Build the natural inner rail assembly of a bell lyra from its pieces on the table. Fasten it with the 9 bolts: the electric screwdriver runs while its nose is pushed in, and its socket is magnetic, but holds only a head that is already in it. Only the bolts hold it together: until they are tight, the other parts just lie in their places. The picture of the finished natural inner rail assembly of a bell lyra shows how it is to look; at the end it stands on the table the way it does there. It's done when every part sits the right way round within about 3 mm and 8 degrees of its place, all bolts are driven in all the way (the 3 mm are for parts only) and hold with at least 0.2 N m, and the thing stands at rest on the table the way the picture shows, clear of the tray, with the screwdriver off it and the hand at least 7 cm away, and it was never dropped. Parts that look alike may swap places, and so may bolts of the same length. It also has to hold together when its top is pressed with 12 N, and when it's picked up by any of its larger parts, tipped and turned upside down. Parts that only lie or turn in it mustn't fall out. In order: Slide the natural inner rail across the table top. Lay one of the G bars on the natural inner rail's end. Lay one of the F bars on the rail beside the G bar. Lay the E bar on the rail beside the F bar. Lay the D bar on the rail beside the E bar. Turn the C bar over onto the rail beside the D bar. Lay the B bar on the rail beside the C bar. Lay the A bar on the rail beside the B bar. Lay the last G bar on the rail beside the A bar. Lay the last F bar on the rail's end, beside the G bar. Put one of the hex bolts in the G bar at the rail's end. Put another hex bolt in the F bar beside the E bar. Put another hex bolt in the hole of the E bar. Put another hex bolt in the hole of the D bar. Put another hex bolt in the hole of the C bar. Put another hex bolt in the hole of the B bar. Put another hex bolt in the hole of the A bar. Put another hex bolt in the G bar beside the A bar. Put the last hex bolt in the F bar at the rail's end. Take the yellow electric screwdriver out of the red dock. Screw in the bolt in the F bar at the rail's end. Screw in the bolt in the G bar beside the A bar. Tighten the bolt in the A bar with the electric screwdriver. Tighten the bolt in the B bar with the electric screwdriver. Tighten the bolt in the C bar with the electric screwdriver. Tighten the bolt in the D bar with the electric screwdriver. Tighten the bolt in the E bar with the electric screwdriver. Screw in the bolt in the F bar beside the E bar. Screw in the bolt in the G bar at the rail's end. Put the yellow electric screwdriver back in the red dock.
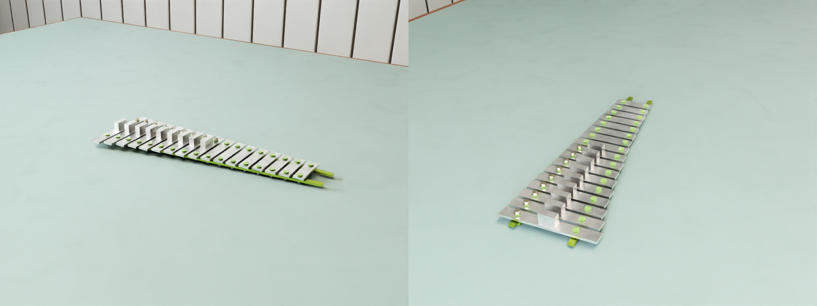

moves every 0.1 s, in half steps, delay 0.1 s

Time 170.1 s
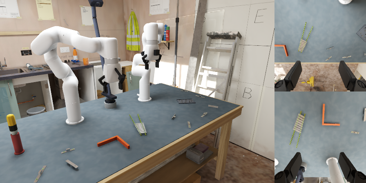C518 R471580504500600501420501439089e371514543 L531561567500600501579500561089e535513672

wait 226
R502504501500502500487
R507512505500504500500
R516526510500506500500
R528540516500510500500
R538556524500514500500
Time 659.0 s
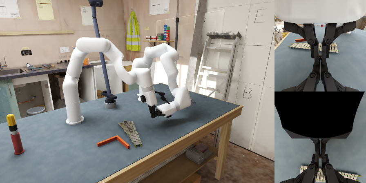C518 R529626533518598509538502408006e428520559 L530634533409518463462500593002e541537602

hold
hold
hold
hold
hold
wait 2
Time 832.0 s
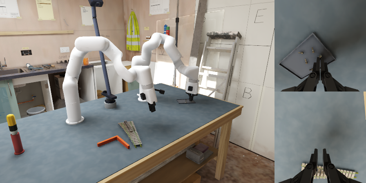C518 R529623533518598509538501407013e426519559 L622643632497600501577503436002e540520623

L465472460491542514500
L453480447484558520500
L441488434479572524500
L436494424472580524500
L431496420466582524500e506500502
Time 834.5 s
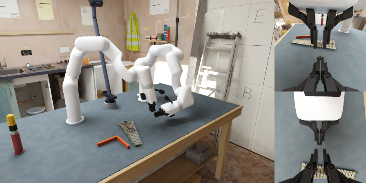C518 R529623533518598509538501407013e426519559 L534634535409519463462499593002e552536608

L474500489
L486500493
L494500498
hold
hold
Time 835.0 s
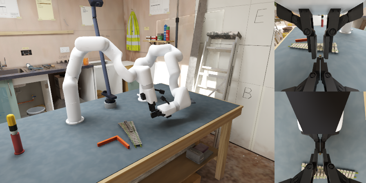C518 R529623533518598509538501407013e426519559 L530634533409518463462500592002e550535608

hold
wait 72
R500502500
R500506500
R500512500
R501514498
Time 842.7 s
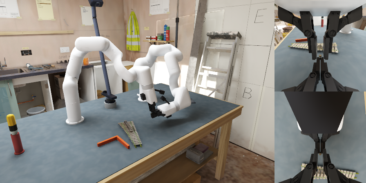C518 R529624534518598509538501407013e427520560 L530634533409518463462500592002e550535608

R501514498
R500510500
R499508502
hold
hold
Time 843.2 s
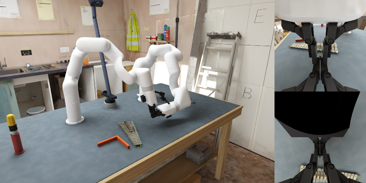C518 R529626533518598509538501407013e428520560 L530634533409518463462500592002e550535608

R502500501500500500487
hold
hold
hold
hold
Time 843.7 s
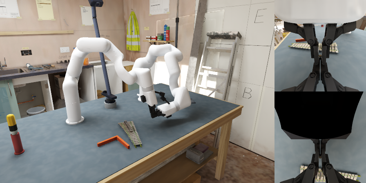C518 R529626534518598509538501407006e428520560 L530634533409518462462500592002e550535608

hold
hold
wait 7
L500500500500500500514
L500500500500500500506
hold
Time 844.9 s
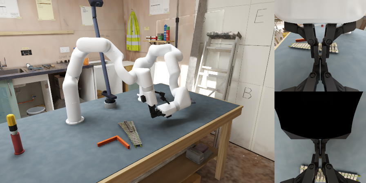C518 R529626533518598509538501407006e428520560 L530634533409518462462500592002e550535608

hold
L500500500
hold
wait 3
L508500503
L516500508
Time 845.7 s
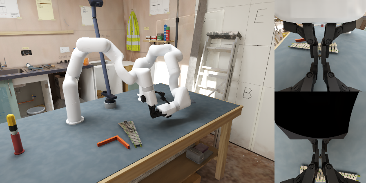C518 R529626533518598509538501407006e428520560 L530634534409518463462500592012e551535608

L531502513
L539504516
L536504513
L526502509
L511500504
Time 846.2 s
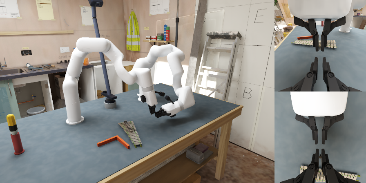C518 R529626533518598509538501407006e428520560 L539634537409518462462500592012e554537609

hold
hold
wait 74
R498500499 L502498501
R492502499500498500500 L503494503e492498497
R482506498500494500500 L504490506503500499500
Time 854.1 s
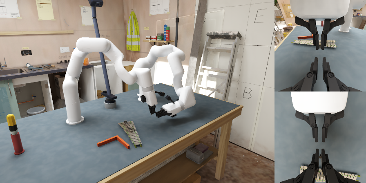C518 R529626533518598509538501408006e428520560 L539634537409518462462500592012e554537608

R466512494500488500500 L512488515506500496500
R451516489500484500500 L522488527509498493512
R435520485500480500500 L537492545515498486500
R423524483499476502500 L545494559521498484500
R419528484499474502500 L556500569522494480500
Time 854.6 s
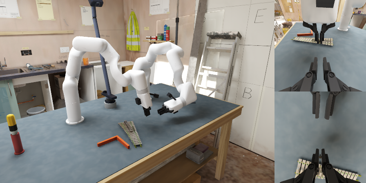C518 R516631531517598511552501414006e420516556 L546631545411529464460494592023e551530615

R424528486500476500500 L560508577525494477500
R434530487499480502500 L565508580527492478500
R450528491499484502500 L566508583528492476500
R470526496500488500500 L566508583526492475500
R482524496 L564506582526492475500
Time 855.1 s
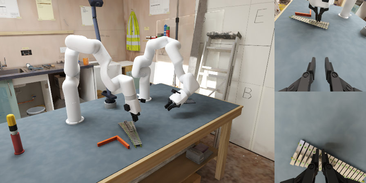C518 R498638528514598514567501426006e416514554 L563633567423555467451482585024e546521626

R492518499 L566508583526490475500
R498512499 L565508580524488475500
L563508578523488476500
R500502500 L566508583523488476500
L565508580522486474500
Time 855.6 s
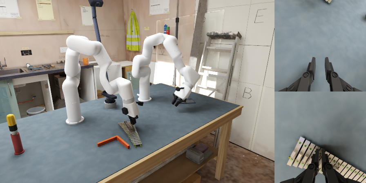C518 R497642527514598514568501427006e417515554 L581636590441577474437476574024e543516636

L565508579522486474500
L565506579520486473500
L569506580520484473500
L566508577520484473500
L567506579518484473500
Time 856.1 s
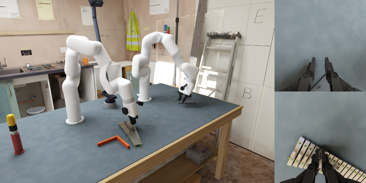C518 R497642527514598514568501427006e417515554 L599638612465592484422481559024e540513643

L565506580516484472500
L565506580516482472500
L560508575514484473500e500500500
L558514574511484474500
L545516559510488478500
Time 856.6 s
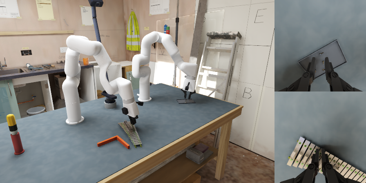C518 R497642527514598514568501427006e417515554 L617640634491599493410495544024e540513645

L533516544508490484500
L523516525506494489500
L512514513
L504508501501500496500
hold
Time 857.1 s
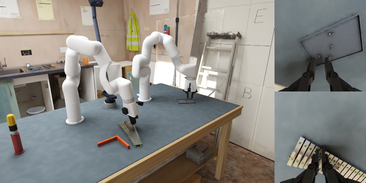C518 R497642527514598514568501427006e417515554 L623643643502600498407502538024e543515642

L498502499
hold
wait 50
R500502500
hold
R500502500
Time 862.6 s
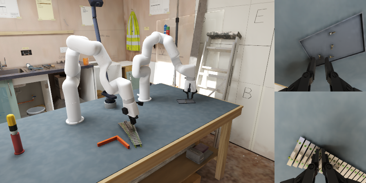C518 R497642527514598514568501427006e418515554 L623644643503600498407503538024e543515642

R502502501
R500504500
R500504500
R500504500
hold
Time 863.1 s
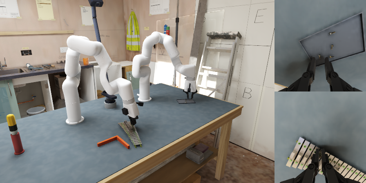C518 R497643527514598514568501427006e419515554 L623644643503600498407503538024e543515642

hold
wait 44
R498502499
hold
R499504497
R501504498
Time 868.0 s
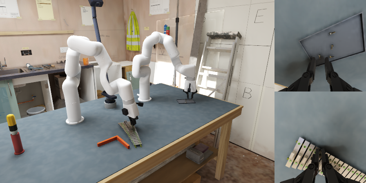C518 R497643527514598514568501427006e419516554 L623644643503600498407503538024e543515642

R500504500
R500504500
R500504500
R500504500
hold
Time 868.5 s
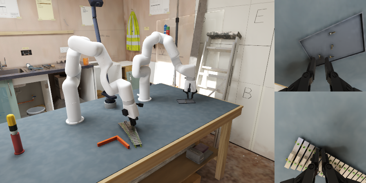C518 R497644527514598514568501427006e420516554 L623644643503600498407503538024e543515642

hold
hold
hold
hold
hold
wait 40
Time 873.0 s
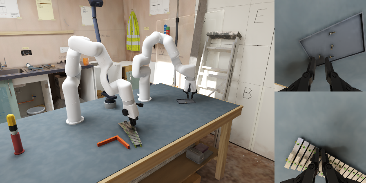C518 R497644527514598514568501427006e420516554 L623644643503600498407503538024e543515642

hold
hold
hold
hold
hold
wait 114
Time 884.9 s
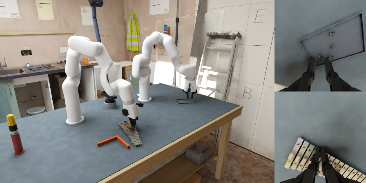C518 R497644527514598514568501427006e420516554 L623644643503600498407503538024e543515642

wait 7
L500500500500500500486
hold
R498500499500500500514
R498500499500500500504 L501504498
L502506494500502500500
L500510494500504500500
L499512496
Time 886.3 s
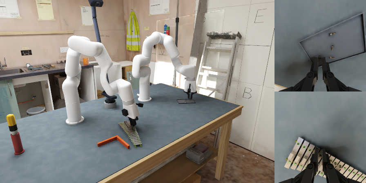C518 R497644527514598514568501427010e419516554 L624645642503600498408503539010e544515641

L499512497
L501508498
R500496500 L501506498
R502492501 L500504500500502500496
R508484503500502500500
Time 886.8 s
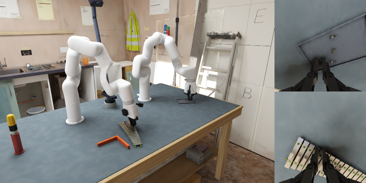C518 R497644527514598514568501427010e419516554 L623647641502600498408503539010e546516639

R518478504500506500503 L500500500500500500500
R534468506500510500500
R547464511500514500500
R563458514500520500500 L500496500500500500497
R571458515500524500500 L499494497
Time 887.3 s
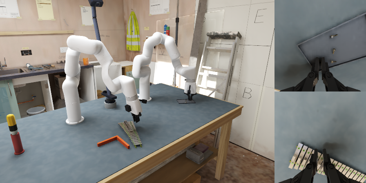C518 R505636529515598513561501421013e419515555 L623647641502600498408503539006e546516639

R579456518500524500500 L499492491
R573460516502524501500 L497494486
R563464514501520498500 L498500487
R552470510501516498500e520510516 L498506489
R533482508500510500500 L498508493
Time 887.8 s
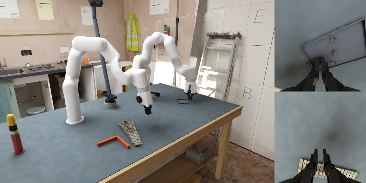C518 R525625533518598509542501409013e425518559 L623646639502600498408503539006e545516639

R523488506500506500500 L501506498500500500504
R510494501500504500500
R502498501
hold
hold
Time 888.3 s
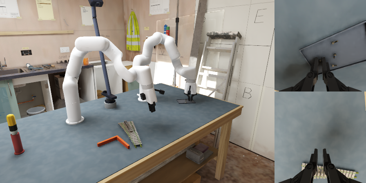C518 R529623534518598509538501407013e426519560 L623647638502600498408503540010e545516638

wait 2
L501500503
L504500508
L504500512
L506500513
L505500510
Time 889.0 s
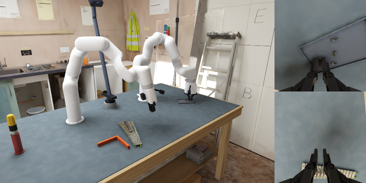C518 R529623534518598509538501408013e426519560 L624647640502600498408503539010e546516639

L504500508
hold
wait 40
L500502500
hold
L500502500
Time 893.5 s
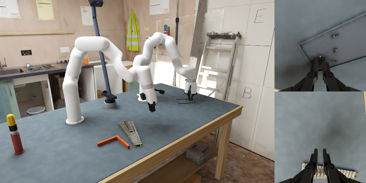C518 R529623534518598509538501408013e426519560 L624647641502600498408503540010e547516639

L500502500500500500490
hold
hold
hold
hold
hold
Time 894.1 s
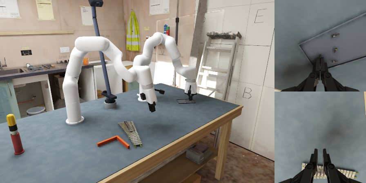C518 R529623534518598509538501408013e426519560 L624647641502600498408503540002e547516639

hold
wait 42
L498500499
L498494499
L498484499
L499474497499500502500
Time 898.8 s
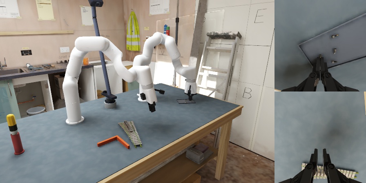C518 R529623534518598509538501408013e426519560 L624647641502600498408503540002e545516640

L490470486498502506500
L480468472497506509500
L466472458495510515500
L453480443491514520500
L443488429489516526500
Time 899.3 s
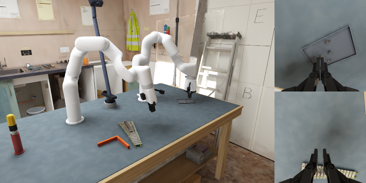C518 R529623534518598509538501408013e426519560 L618639634493600495411497545002e539513646

L438496425486516527500
L433500419484516528500
L433500419483516530500
L434498417484518528500
L434498417482516527500
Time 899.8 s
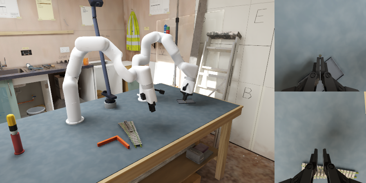C518 R529623534518598509538501408013e426519560 L600638613467593485421482559002e540514642

L432498416480516527500
L432498418477516528500
L430498417477514528500e513516458
L435498420478512526500
L435498415478514526500
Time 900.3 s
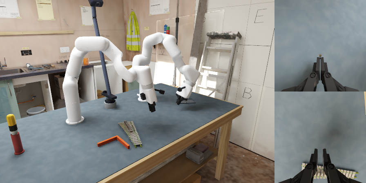C518 R529623534518598509538501408013e426519560 L582637590443578475437477574002e543517632

L434498417476512525500
L434498417474510525500
L435498420474510525500
L433496419474510525500
L439496421474508525500
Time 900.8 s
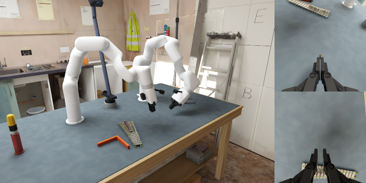C518 R529623534518598509538501407013e426519560 L563636567424556469452482586002e548523622

L437498420474508525500
L435498421472506524500
L437498422473504522500
L439498427476504519500e510536461
L438498435479502518500
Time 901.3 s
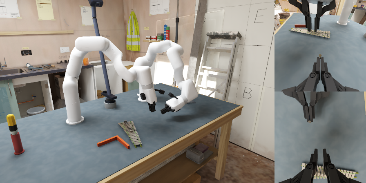C518 R529623534518598509538501407013e426519560 L546635546412530464461494592002e552533612

L441498445485500514500
L453498460491500507500
L459498473494500504500
L471500485
L479500493
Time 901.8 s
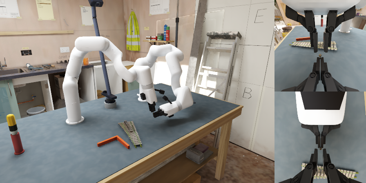C518 R529623534518598509538501408013e426519560 L532634534409518463462500593002e551536608

L489496494
hold
hold
hold
hold
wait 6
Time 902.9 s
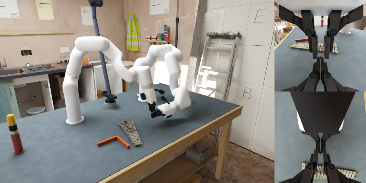C518 R529623534518598509538501408013e426519560 L530634533409518463462500593002e551536608

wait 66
R500504500
R501508498
R501512498
R501512498
R500510500
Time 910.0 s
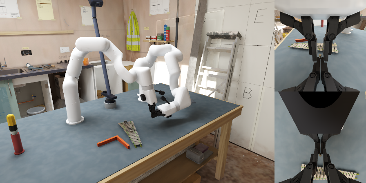C518 R529625534518598509538501407013e428520560 L530634533409518463462500593002e551536608

R500508500
R500506500
hold
hold
R499500502500500500487
hold
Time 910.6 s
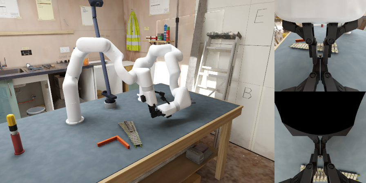C518 R529626534518598509538501407013e428520560 L530634533409518463462500593002e551536608

hold
hold
hold
hold
hold
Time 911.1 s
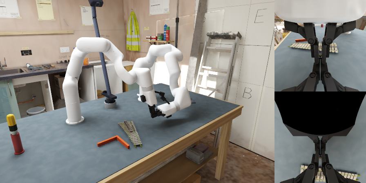C518 R529626534518598509538501407006e428520560 L530634533409518463462500593002e551536608

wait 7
L500500500500500500514
L500500500500500500506
hold
hold
hold
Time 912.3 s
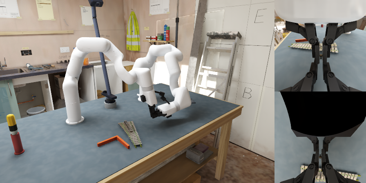C518 R529626534518598509538501408006e428520560 L530634533409518463462500593012e551536608

hold
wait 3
L506500502
L513502505
L526502509
L537502515
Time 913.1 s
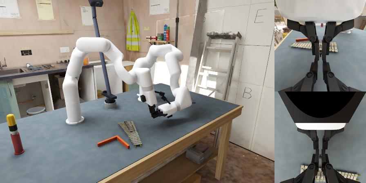C518 R529626534518598509538501408006e428520560 L533634535409518463462500593012e552536608

L540502514
L528502512
L513502507
L509502503
hold
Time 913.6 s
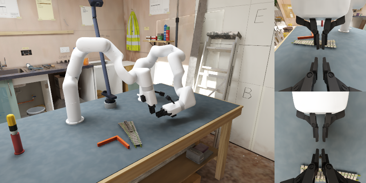C518 R529626534518598509538501408006e428520560 L539635537409518463462500593012e555537609

hold
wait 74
R496500499500498500500 L502496501501500498500
R485504499500496500500 L503492503503500499500
R470508496500492500500 L510488512508500496500
R453514494500486500500 L520488528515500493500
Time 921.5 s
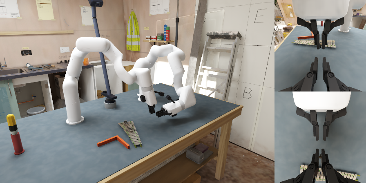C518 R527627533518598509540501408006e426519559 L540633538409519463462499593012e554536610

R439518493500480500500 L534488542524498485512
R423526496499476502500 L544496560535498481500e470460530
R417528496499474502500 L555498573540496476500
R418528492499474502500 L560506581545496474500
R428530493499478502500 L565510587547494470500
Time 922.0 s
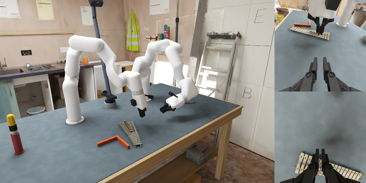C518 R508633532515598512558501419006e416514555 L551632553415544470458479588024e547525619

R444532497500482500500 L566510589548492468500
R463530497500488500500 L566510587548490468500
R477526498500494500500 L565510587546488467500
R489520500 L566510587544486465500
R496514499 L567510586543486464500
